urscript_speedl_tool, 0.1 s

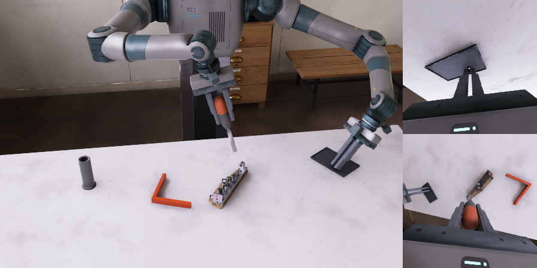R 68 771 1200, 27 96 4, -96 27 -4, 35. L 477 1012 1265, -54 82 -22, 38 0 -93, 10. Base. Camera 1032, 0 57 82, 100 1 0

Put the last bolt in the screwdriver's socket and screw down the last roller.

speedl(in_tool([0.000, 0.000, 0.000, 0.00, 0.00, 0.00]), a=5) # right
rq_move(205) # right
speedl(in_tool([0.002, -0.010, 0.007, -0.02, 0.55, 0.01]), a=5) # left
rq_move(217) # left
set_base([0.000, 0.000, 0.00])
